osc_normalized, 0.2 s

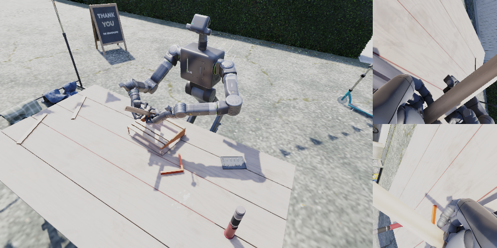R 608 12 258, 0 100 -1, 66 -1 -75, 24, tips 16 20 106, 16 74 108, 6 43 71, -10 40 62, -21 40 56. L 571 -12 225, 2 -100 3, -67 0 75, 11, tips 18 -28 106, 18 -64 107, 6 -45 63, -10 -43 56, -22 -42 51. Base. Camera 1211 713 948, -63 -42 -65, -59 80 5

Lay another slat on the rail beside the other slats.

[0.002, -0.038, -0.001, 0.000, 0.000, 0.000, 0.43, 0.000, -0.008, 0.000, 0.001, 0.010, 0.001, 0.000, -0.001, 0.006, 0.002, -0.001, 0.006, 0.002, -0.008, 0.012, 0.000, 0.000, 0.000, 0.000, 0.000, 0.000, 1.00, 0.000, 0.000, 0.000, 0.000, 0.000, 0.000, 0.000, 0.000, 0.000, 0.000, 0.000, 0.000, 0.000, 0.000, 0.000, 0.000, 0.000, 0.000]
